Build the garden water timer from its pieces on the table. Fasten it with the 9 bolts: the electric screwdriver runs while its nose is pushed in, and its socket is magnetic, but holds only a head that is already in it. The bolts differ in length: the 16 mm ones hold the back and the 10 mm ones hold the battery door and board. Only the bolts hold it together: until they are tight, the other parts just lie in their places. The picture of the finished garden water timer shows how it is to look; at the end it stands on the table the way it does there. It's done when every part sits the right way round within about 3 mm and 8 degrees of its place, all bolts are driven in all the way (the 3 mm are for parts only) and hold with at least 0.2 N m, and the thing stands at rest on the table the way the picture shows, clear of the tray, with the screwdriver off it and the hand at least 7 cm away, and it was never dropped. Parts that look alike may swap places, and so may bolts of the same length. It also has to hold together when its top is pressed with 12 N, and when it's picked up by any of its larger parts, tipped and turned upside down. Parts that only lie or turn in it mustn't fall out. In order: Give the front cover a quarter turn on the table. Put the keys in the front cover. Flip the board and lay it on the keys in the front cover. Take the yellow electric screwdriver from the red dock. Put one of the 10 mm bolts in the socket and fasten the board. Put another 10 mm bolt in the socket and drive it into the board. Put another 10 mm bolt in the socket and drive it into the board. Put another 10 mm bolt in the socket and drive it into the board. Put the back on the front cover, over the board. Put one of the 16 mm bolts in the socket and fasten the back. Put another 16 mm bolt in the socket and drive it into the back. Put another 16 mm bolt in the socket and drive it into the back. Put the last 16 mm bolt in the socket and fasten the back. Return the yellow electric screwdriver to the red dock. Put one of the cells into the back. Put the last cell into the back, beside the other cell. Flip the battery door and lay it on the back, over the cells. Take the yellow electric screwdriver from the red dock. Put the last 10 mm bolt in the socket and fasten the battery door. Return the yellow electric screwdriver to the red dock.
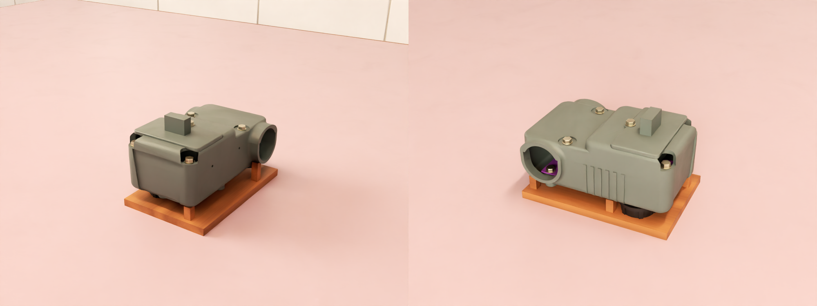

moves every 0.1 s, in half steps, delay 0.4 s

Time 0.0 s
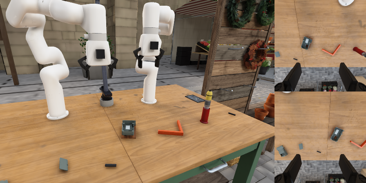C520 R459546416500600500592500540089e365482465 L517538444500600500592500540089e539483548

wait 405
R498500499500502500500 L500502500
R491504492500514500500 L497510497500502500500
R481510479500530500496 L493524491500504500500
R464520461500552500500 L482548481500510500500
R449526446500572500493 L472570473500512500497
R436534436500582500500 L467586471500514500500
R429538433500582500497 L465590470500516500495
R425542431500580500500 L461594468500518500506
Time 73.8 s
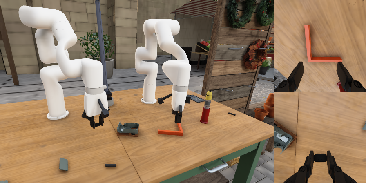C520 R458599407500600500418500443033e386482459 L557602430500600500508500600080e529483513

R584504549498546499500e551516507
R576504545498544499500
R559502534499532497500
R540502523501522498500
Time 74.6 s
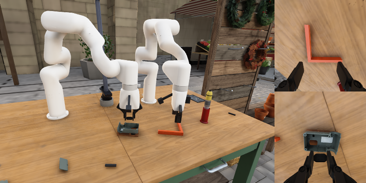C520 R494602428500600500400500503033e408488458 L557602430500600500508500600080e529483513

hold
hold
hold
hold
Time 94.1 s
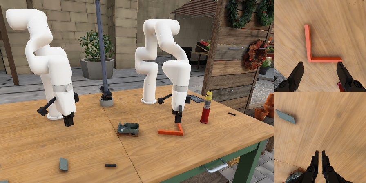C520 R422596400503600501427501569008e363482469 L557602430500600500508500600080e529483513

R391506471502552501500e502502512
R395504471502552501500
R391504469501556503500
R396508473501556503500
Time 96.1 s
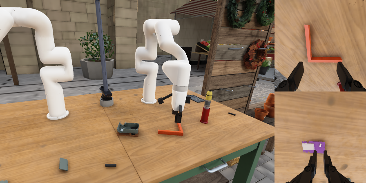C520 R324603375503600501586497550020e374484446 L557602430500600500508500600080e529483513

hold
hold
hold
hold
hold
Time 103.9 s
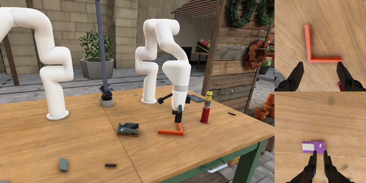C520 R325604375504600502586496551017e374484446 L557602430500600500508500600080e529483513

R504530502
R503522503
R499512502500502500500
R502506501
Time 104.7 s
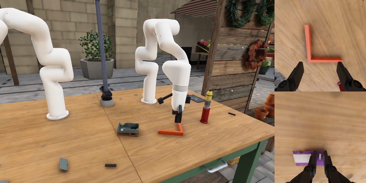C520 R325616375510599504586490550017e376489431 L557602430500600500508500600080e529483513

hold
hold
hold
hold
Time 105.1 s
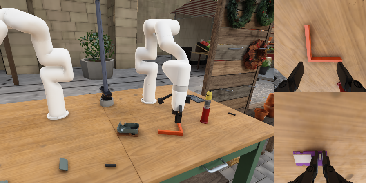C520 R325616375510599504586490550005e376489431 L557602430500600500508500600080e529483513

hold
hold
hold
hold
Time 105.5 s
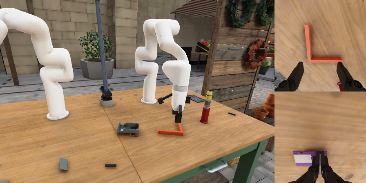C520 R325616375510599504586490550003e376489431 L557602430500600500508500600080e529483513

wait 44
R500492500 L496498498499496502503
R502476501 L489490495496486509503
R510460502499494497500 L477478492494474519492
R530452506501482492500 L463466491493458532500
R554450510502470486500 L449458487493446543482
R581458515502458479500 L447454486497440549500
R596466524501450472500 L445452486501440555486
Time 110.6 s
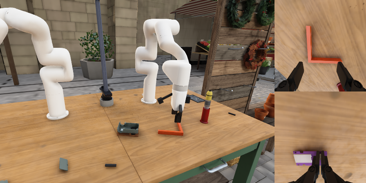C520 R325614375510599503586490550003e376488433 L555601429497600499503502600082e530483514

R606466527498446469500 L445448486504440558500
R601462528496448468500 L446448488510444559493
R605462525494448467500 L441446490515446561500
R602462521491448466500 L436446492519450562493
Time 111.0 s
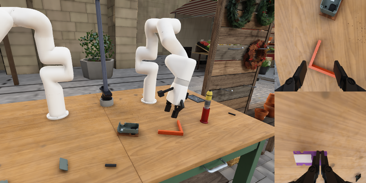C520 R335604377518598506573482566003e374484445 L546593427472595489467502594064e532482520

R602464521489450465500 L437446495524454567500
R604466520487452464500 L442446497528458568493
R608466522485452463500 L445446501529464569500
R608466522482454460500 L445444501533468571493
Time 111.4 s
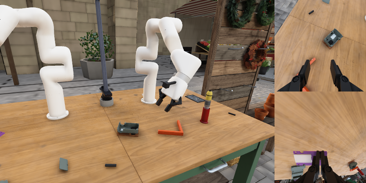C520 R358597383535592514537472589003e371482457 L534582424442578475435474571052e535481524

R608466522480456459500 L444444498535474571500
R606466521478458460500 L445446501536480569493
R606464521474460459500 L451450503537486568500
R603466524474464459500 L461456505531492559500
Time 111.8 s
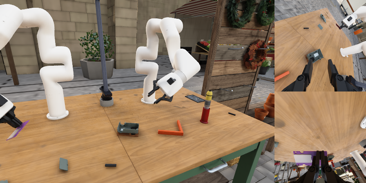C520 R380589388551583522496477597003e370481463 L521571423420550466440432542039e536481526

R601466523472466458500e487502505 L470468505523498542500
R602464521470466457500 L482480501514500528500
R601464519470470457500 L491492501507500514500
R604464516467472455500 L497498501502500505503
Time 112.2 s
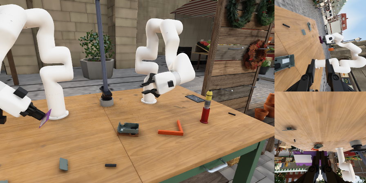C520 R402582393565570529461499592003e368481466 L510559423410516461478403512026e535482524

R605466514465474455500
R608468517465476455500 L500502500500500500497
R607470519463478454500
R604470522463482454500
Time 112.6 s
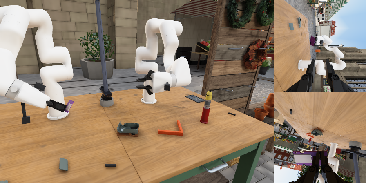C520 R424574398577554534444532576003e367482466 L505554423408501460500400500026e534482521

R604468522461484453500
R601468523461488453500
R605468525462490451500
R599468522463494454500
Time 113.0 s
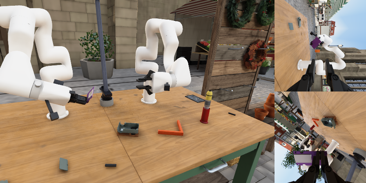C520 R446567403585537538447567553003e370481462 L505554423408500460500400499024e534482521

R594468520464496457500
R584470516468498463500
R563480509477500473500
R539490501485502483500
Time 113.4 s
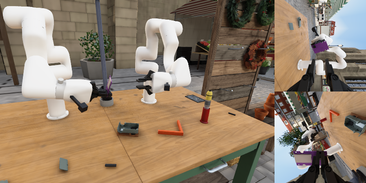C520 R468560408590517540471592525003e377481458 L505554423408500460500400499024e534482521

hold
R504500500499500497500
hold
hold
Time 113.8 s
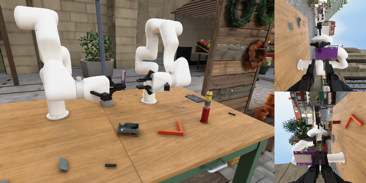C520 R485554412591502541496600502003e385482454 L505554423408500460500400499024e534482521

hold
hold
hold
hold
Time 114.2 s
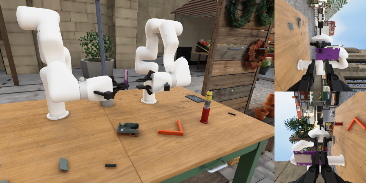C520 R487554412591500540500600500003e387483454 L505554423408500460500400499024e534482521

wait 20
L498500499
L486500496500502500500
L473500491499504502500
L464502487499506502500
L463502484499504502500
L463500484499502502500
L468500489
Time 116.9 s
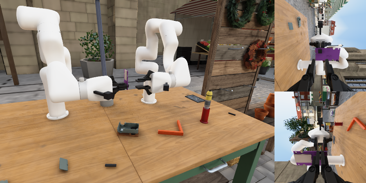C520 R487554412592500540500600500003e387483454 L503554422408500461500400500024e534482521

L478498491
L485500494
hold
hold
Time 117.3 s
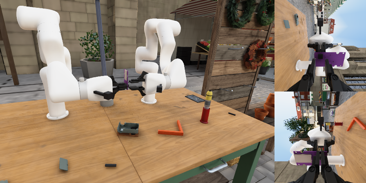C520 R487554412592500540500600500003e387483454 L496554419407498464502400500024e531482517

L500500500500500500483
hold
hold
hold
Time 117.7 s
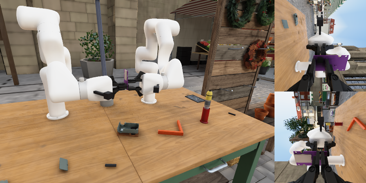C520 R487554412592500540500600500003e387483454 L493554418407499464502400500024e531483516

hold
hold
hold
hold
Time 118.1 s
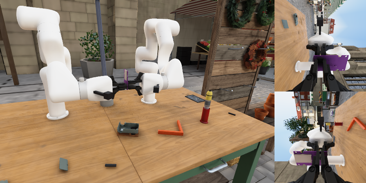C520 R487554412592500540500600500003e387483454 L493554418407498464502400500012e531483516

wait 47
R500500500500500500514
R500500500500500500512
hold
hold
hold
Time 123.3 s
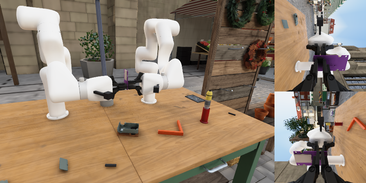C520 R487554412592500540500600500003e387483454 L493554418407498464502400500012e531483516

hold
R496500498
R485500494
R471500486 L506500502
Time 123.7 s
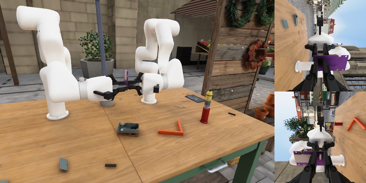C520 R487554412592500540500600500018e387483454 L493554418407499464502400500012e531483516

R460500481 L517500507
R454498474 L527496509497500497500
R448496458 L528488512488500482500
R445492446 L521490513481502464500
R437490434 L510510513484506441500
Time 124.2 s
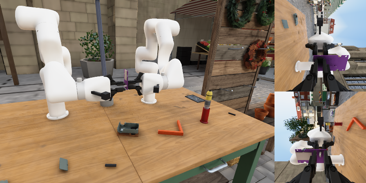C520 R484554411592500540500600500018e386482453 L493554418407499464502400500012e531483516

R434490431 L496534514490510426500
R434488426 L498550510499510419500
R436488430 L499564508508510419500
R439490433 L499574506513510419500
